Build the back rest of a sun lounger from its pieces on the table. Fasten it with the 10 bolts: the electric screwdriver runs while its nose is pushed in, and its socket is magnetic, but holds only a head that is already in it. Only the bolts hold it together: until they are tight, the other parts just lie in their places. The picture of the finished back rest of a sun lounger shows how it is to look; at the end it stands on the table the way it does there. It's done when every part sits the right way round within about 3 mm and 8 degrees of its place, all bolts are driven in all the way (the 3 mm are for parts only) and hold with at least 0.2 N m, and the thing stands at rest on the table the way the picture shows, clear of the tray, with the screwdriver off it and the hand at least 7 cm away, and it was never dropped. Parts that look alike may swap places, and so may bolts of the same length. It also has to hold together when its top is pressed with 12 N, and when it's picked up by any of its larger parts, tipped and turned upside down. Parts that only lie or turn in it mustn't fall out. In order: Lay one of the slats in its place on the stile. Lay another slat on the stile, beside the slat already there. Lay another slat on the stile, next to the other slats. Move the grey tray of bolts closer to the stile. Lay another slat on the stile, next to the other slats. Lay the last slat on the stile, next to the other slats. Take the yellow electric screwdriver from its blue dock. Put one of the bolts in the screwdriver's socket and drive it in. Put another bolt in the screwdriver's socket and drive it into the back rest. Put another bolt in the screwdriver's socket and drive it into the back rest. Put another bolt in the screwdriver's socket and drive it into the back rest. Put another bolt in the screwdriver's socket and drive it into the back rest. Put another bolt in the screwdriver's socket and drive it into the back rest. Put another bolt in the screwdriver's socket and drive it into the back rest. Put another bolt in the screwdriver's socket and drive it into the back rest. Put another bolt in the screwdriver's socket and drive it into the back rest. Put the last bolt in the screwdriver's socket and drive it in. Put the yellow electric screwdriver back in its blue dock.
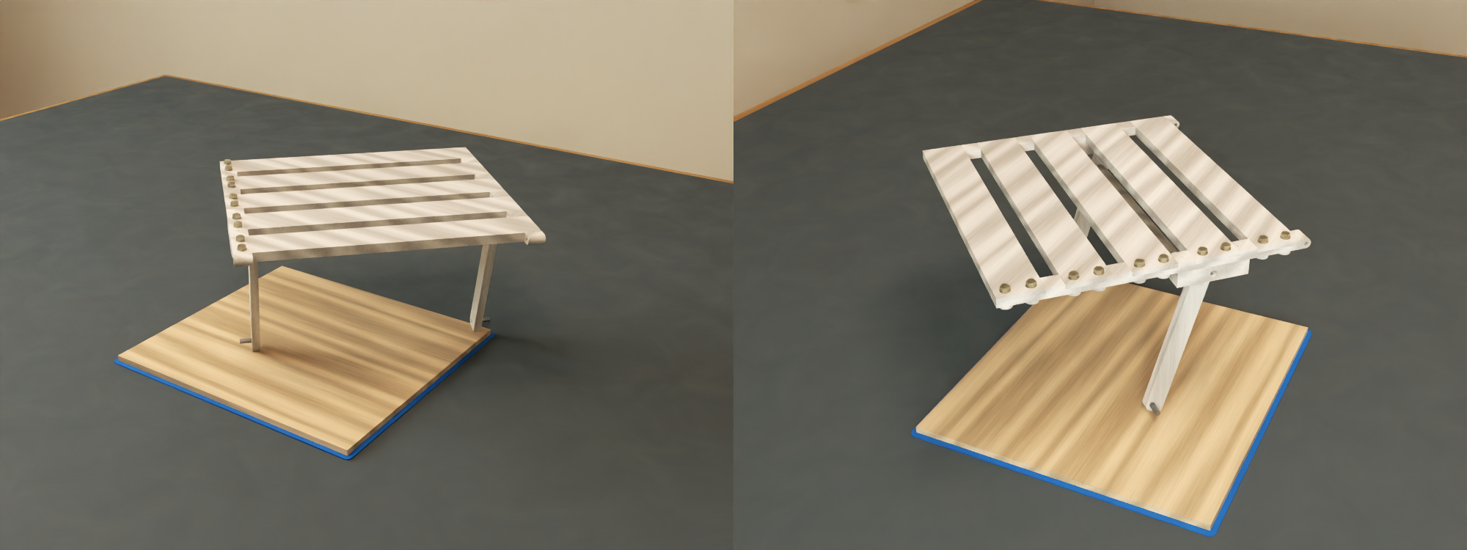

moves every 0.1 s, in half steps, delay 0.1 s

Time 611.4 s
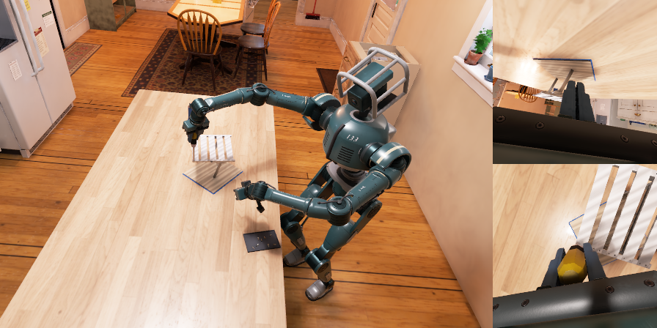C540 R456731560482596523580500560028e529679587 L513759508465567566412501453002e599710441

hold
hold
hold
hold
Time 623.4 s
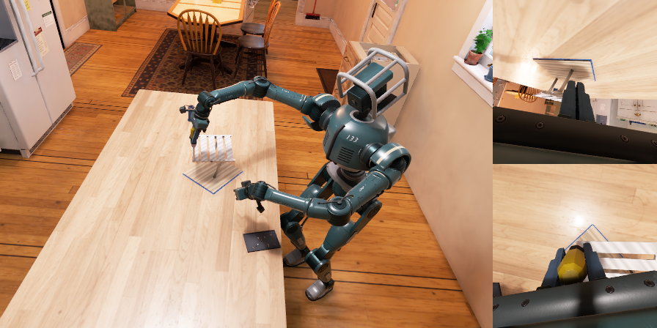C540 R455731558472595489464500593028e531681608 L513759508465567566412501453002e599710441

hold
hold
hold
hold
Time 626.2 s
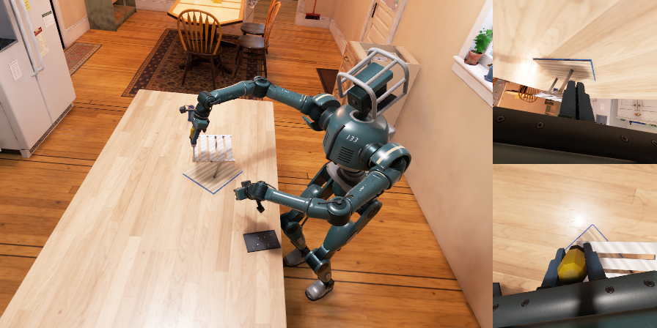C540 R455731558472595489464500593028e531681608 L513759508465567566412501453002e599710441

hold
hold
hold
hold
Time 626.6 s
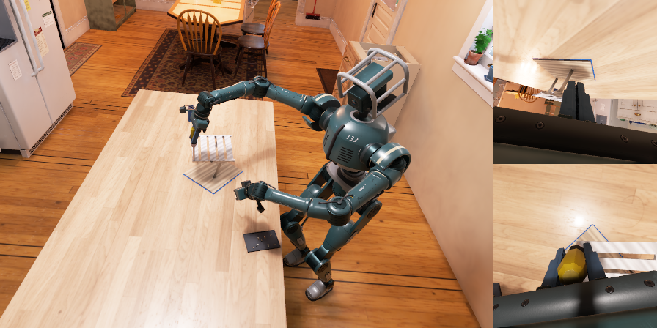C540 R455731558472595489464500593028e531681608 L513759508465567566412501453002e599710441

hold
hold
hold
hold
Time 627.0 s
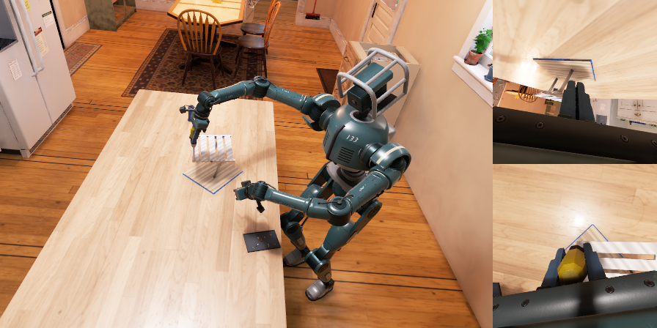C540 R455731558472595489464500593028e531681608 L513759508465567566412501453002e599710441

hold
hold
R509504499501500509500
R520508499501500520500
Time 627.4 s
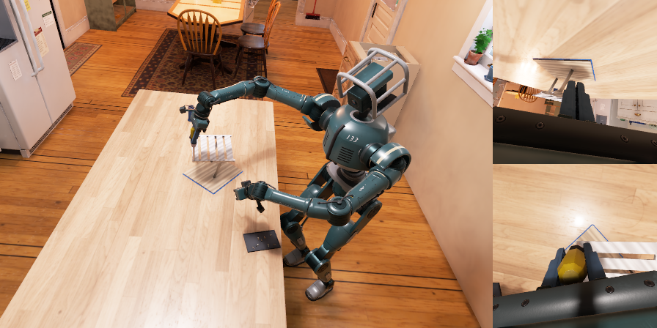C540 R455731558472595489464500593028e531681608 L513759508465567566412501453002e599710441

R528508499502500529500
R532506501501500532500e525492560
R534508500500500534500
R534508500502500535500
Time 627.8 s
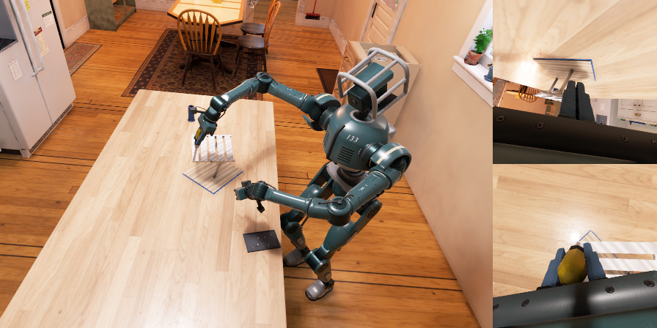C540 R461731557453588490465492593028e535679620 L513759508465567566412501453002e599710441

R533510497502500535500
R530508498500500530500
R522496499498500516500
R515484499
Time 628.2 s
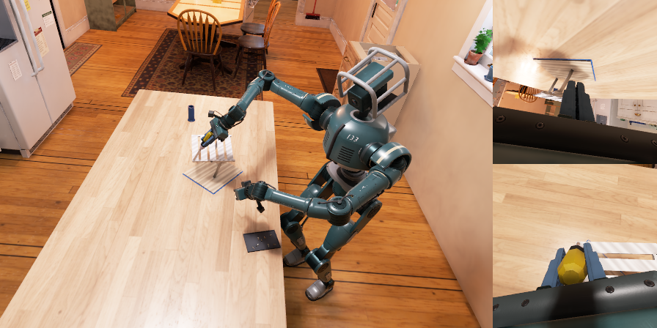C540 R469732557433573491468482593028e539681628 L513759508465567566412501453002e599710441

R513476498
R513476498
R509484499
R502494501502498501500
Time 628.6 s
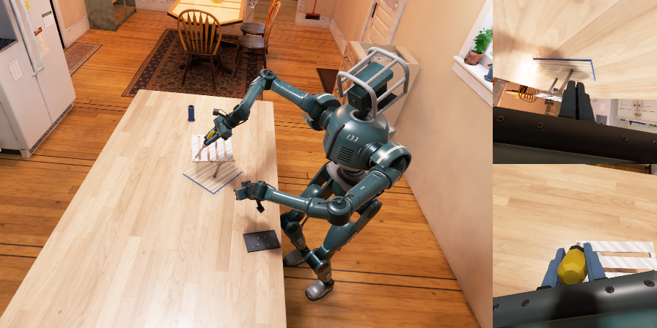C540 R472728557431572490469482593028e540680630 L513759508465567566412501453002e599710441

hold
hold
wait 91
R503498499
R508490495493502495500
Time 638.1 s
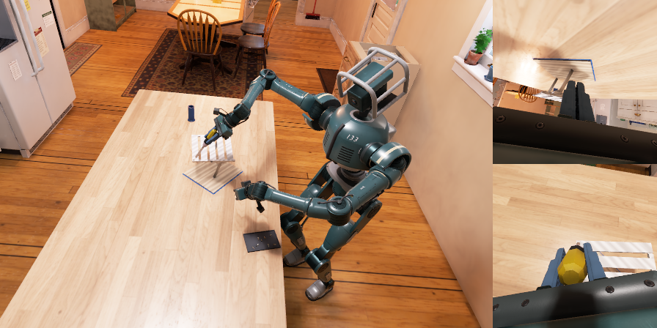C540 R472728557431572490468482593028e540680630 L513759508465567566412501453002e599710441

R517478487486504486500
R534468470475508474500
R552464451467512463500
R569470433463516455500e493478478
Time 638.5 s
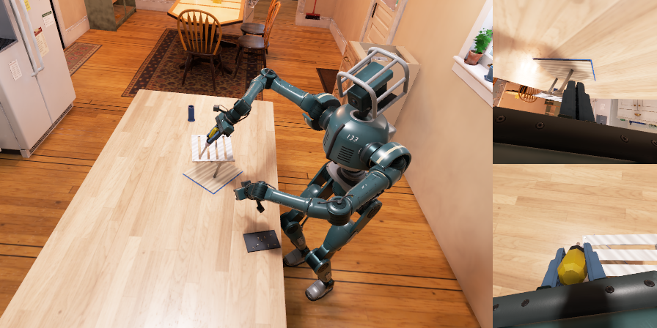C540 R478723552441579483471499596028e540678629 L513759508465567566412501453002e599710441

R577482422463518450500
R577498417466518447500
R572514418468518446500
R562526429475516453500
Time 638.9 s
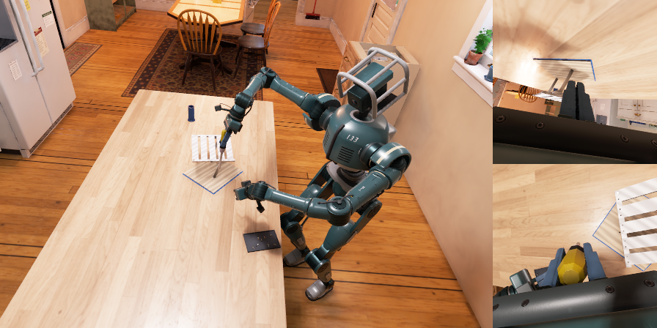C540 R492721538467589469487529595028e538676624 L513759508465567566412501453002e599710441

R548532445482514462500
R527526465490508475500
R513520481496504488500
R505510493e499498497
